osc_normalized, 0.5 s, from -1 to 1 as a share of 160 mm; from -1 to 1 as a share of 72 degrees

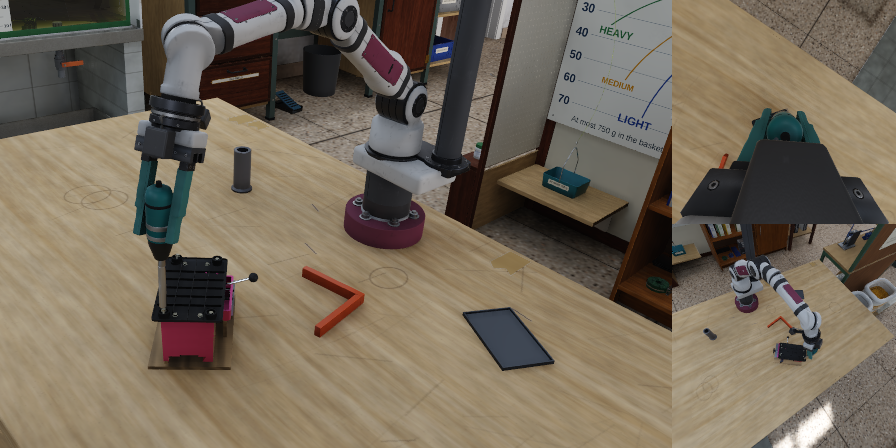R 593 101 242, 32 16 -94, 46 -89 0, 37. Camera 973 785 699, -63 -60 -49, -72 68 9

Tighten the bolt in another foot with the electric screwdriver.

[-0.006, 0.004, -0.021, 0.000, 0.000, 0.000, 0.33]
